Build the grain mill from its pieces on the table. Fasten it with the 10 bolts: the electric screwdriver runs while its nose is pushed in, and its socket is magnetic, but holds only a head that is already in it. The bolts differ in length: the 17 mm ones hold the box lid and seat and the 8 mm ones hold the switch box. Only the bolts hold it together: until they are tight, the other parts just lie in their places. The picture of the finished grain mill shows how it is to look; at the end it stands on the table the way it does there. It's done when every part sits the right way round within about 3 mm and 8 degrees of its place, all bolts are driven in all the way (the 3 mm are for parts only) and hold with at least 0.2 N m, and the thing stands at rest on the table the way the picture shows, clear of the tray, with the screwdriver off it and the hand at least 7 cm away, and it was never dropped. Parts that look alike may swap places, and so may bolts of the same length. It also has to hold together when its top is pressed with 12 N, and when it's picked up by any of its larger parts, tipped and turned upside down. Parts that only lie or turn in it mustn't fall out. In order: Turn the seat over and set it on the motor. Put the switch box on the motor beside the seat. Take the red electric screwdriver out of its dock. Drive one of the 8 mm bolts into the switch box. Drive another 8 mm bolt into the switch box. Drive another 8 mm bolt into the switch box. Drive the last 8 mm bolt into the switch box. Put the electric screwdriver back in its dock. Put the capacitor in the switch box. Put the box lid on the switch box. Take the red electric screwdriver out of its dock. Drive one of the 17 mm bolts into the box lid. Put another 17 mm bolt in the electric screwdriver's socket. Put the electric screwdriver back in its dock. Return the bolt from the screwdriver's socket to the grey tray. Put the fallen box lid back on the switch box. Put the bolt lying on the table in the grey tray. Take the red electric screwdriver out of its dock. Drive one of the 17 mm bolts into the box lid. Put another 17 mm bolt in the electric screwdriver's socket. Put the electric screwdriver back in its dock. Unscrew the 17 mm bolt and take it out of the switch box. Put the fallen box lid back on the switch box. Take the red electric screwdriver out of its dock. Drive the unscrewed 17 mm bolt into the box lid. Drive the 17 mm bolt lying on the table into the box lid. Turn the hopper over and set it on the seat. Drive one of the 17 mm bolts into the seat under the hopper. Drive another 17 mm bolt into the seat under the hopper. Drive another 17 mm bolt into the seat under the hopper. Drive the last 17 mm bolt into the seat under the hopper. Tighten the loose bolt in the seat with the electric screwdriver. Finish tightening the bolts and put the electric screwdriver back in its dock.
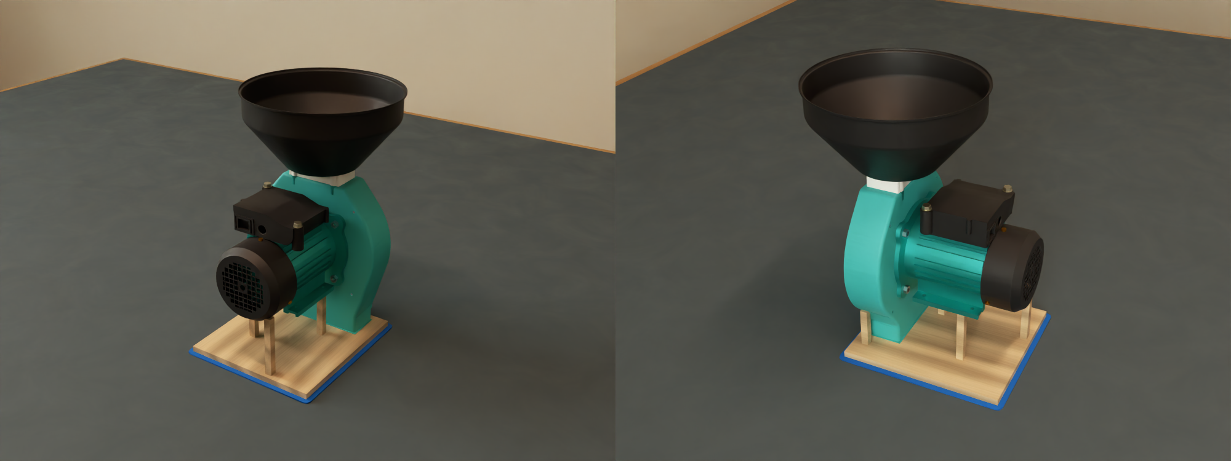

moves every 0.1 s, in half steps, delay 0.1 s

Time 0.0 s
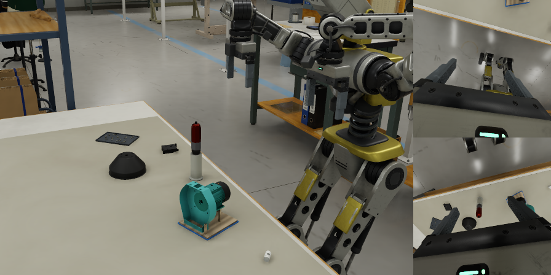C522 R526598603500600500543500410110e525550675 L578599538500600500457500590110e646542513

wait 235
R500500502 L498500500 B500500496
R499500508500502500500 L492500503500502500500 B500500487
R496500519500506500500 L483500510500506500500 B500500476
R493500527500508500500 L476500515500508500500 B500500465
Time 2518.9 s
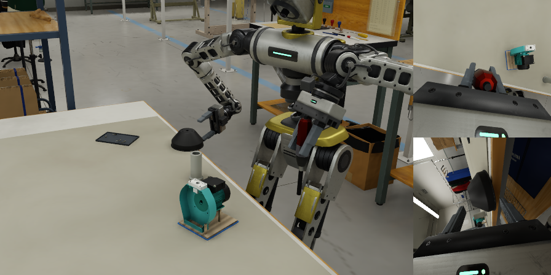C522 R495672686438520425513598516077e488602720 L553607491458588477454501589030e644578519

hold
R500500500500500500504
hold
R500500500500500500497
hold
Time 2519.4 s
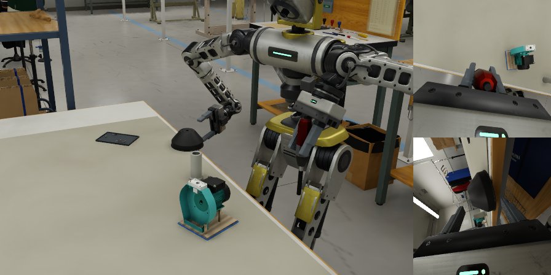C522 R495672686438520425513598516080e488602720 L553607491458588477454501589030e644578519

hold
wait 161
R498502500
R496502496
R491502489e503492506
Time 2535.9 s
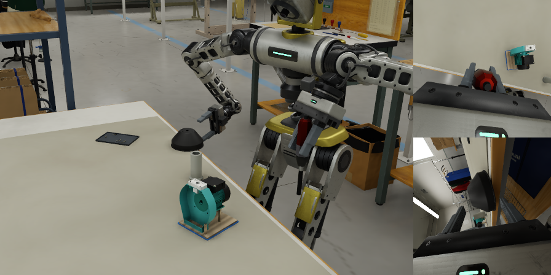C522 R494672686438520425513598516078e488602720 L553607491458588477454501589030e644578519

R486504482
R483506478
R479506474
R479500474502500500492
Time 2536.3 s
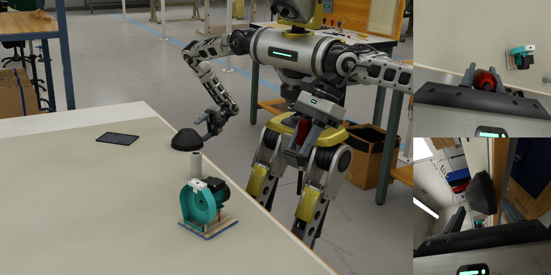C522 R491673682438520425513598516078e488600721 L553607491458588477454501589030e644577519

R484492480
R488480485500500500480
R491466489498500500500
R491456489496500502484
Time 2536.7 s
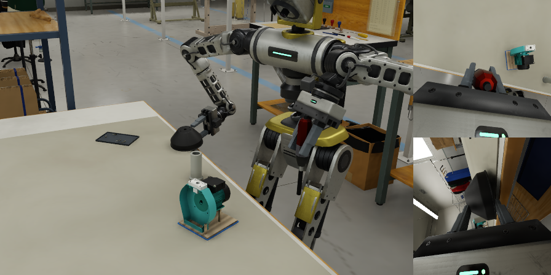C522 R488670678437521425513598516053e486597721 L553607491458588477454501589030e644577519

R488452485493500507500
R484454484491500509489
R482456480487498510500
R483462478487498510494
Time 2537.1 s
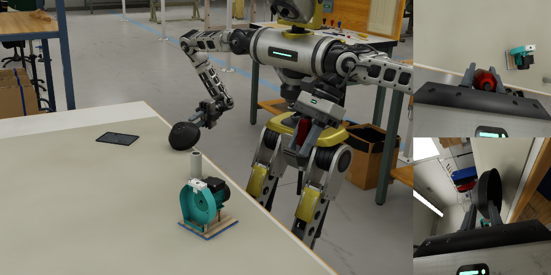C522 R484658673437512423507599509026e485588722 L553608491458588477454501589030e644577519

R484472480489500509500
R488482487493500507500
R493490493494500503500
R496494496
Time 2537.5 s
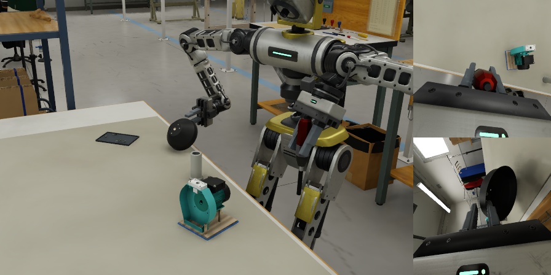C522 R481654670437505423503600504021e485587722 L553607491458588477454501589030e644577519

hold
R500500500500500502500
hold
hold
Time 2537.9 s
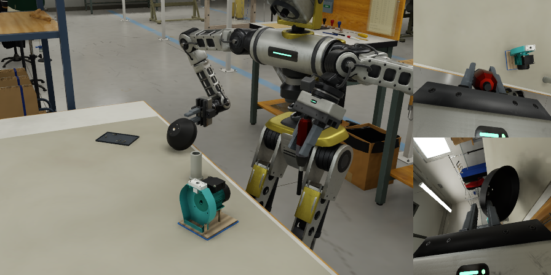C522 R481654670436503423502600503020e485587722 L553607491458588477454501589030e644577519

hold
hold
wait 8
R500500500500500500495
hold
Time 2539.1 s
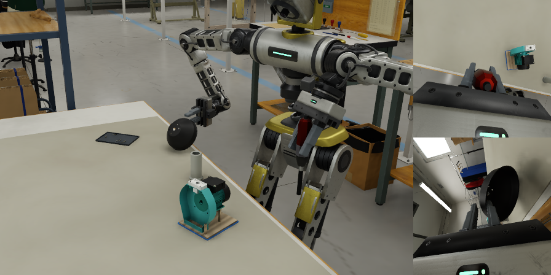C522 R481654670436503423502600503020e485587722 L553607491458588477454501589030e644577519

R500502500500500500489
R500504500
R500508500500500498494
R500508500502500498494
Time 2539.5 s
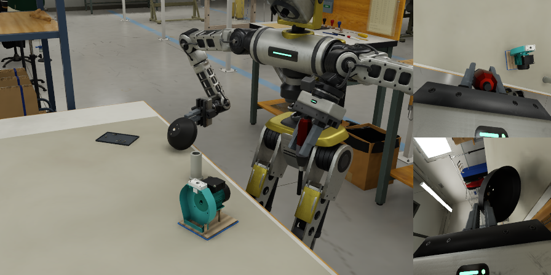C522 R481653670436502423501600501011e485588722 L553607491458588477454501589030e644577519

R500510500504500498494
hold
R500508500
R498506496
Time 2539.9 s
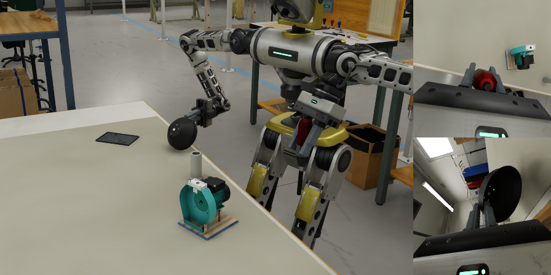C522 R481653670436501423500600501011e485589722 L553608491458588477454500589030e644577519

R495500495
R493496493 L500498500
R493488493
R493480493
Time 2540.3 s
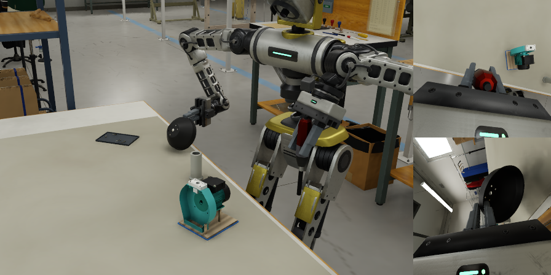C522 R479651668436502423501600502009e485586722 L553608491458588477454501589030e644578519

R493474493502500498495
R493468493
R491464491
R493464491
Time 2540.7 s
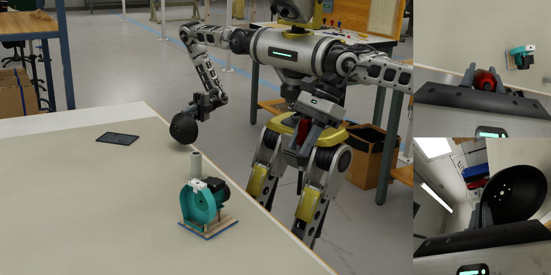C522 R478645666436503423502600502003e485578723 L553608491458588477454501589030e644578519

R495470495
R498478496500500500490
R498488498
hold
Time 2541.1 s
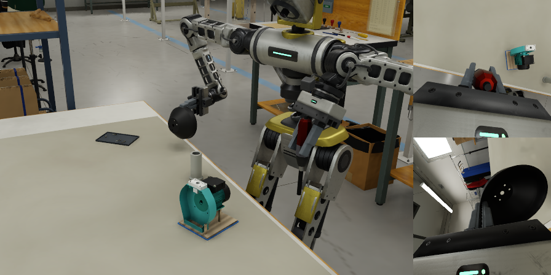C522 R477640665436504423502600503003e486573724 L553608491458588477454501589030e644577519

hold
hold
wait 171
R497498492
R492496483
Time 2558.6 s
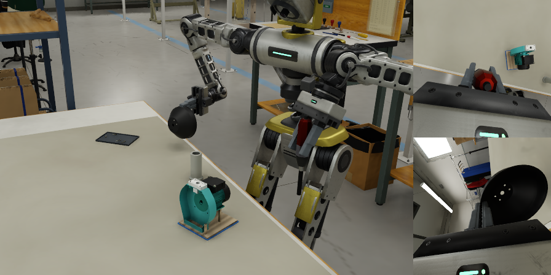C522 R477640665436504423502600503003e486573724 L553608491458588477454501589030e644577519

R482494466
R474492447500500498500
R467492429500500496500
R464490420500500496500
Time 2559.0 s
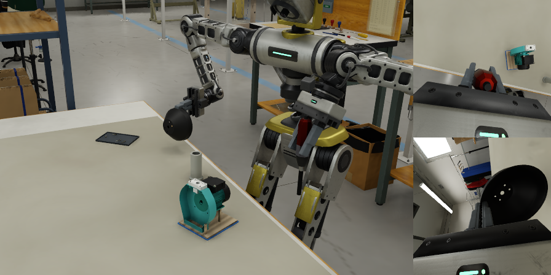C522 R472639655436504423503600503003e486573724 L553608491458588477454501589030e644577519

R462490416500500496500
R462492414499500494500
R463490412499500492500
R465488409499500490500
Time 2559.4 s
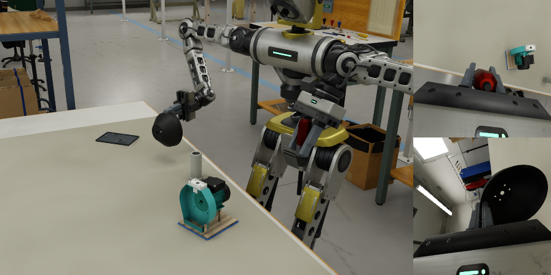C522 R462636634436506423508600502003e484579722 L553608491458588477454501589030e644577519

R469488407498500486500
R473488407498500484500
R475488406498500482500
R477488406495502478500
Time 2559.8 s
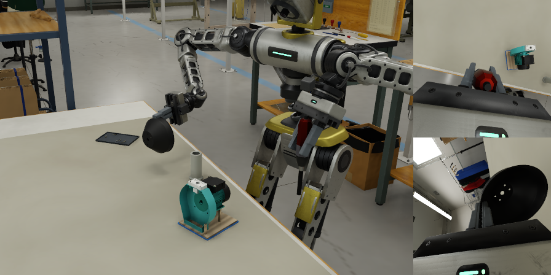C522 R456634613437513423519598500003e479590716 L553608491458588477454501589030e644577519

R481488406495504474500
R487488407497504472500e466544434
R489488407496506466500
R491488406496508462500
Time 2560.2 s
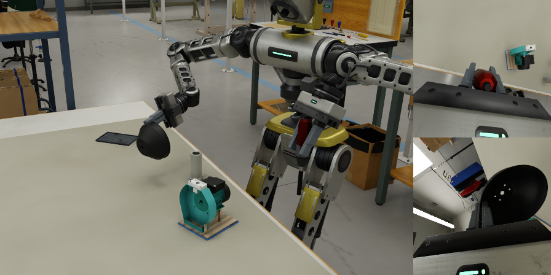C522 R452631592438524425540591496003e472600701 L553608491458588477454501589030e644578519

R495488408495510458500
R498488412495514454500
R500488413494516450500
R502490415494518450500e484504399
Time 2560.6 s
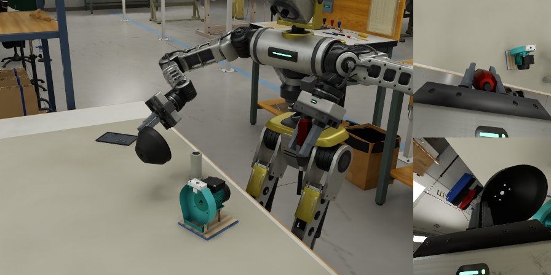C522 R451628571442542430568572487003e467606680 L553607491458588477454501589030e644578519

R505490419496522448500
R505490425496524448500
R510490430498526450500
R513490436498530450500
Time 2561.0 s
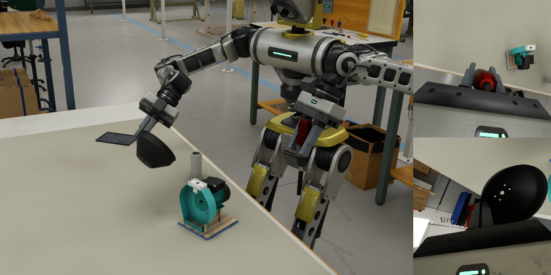C522 R452627556449559437585544473003e465605663 L553608491458588477454501589030e644578519

R515490442500532450500
R518490448500534452500
R521490453503536455500
R523490459503538457500
